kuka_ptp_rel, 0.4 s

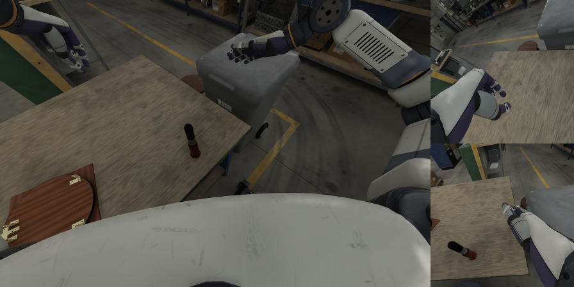R joints 78 60 -64 106 106 -63 38, 517 -150 323, -33 57 -75, 92 36 -14, 30, tips 55 104 75, 27 143 97, 4 153 102, -18 145 98, -40 123 85. L joints 105 66 -81 110 78 -83 45, 540 300 374, -1 0 -100, -100 0 1, 6, tips 15 -32 124, 16 -61 126, 7 -44 74, -10 -40 66, -21 -40 59. Torso joints 674. Base. Camera 116 -9 609, 49 -6 -87, -13 -99 0

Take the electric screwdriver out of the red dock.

R: PTP_REL {A1 -14.48, A2 -10.45, A3 4.39, A4 -7.09, A5 16.40, A6 7.41, A7 -14.20}
L: PTP_REL {A1 -0.04, A2 0.08, A3 -0.01, A4 0.09, A5 -0.03, A6 0.05, A7 0.02}
L: GRIP(5.4)
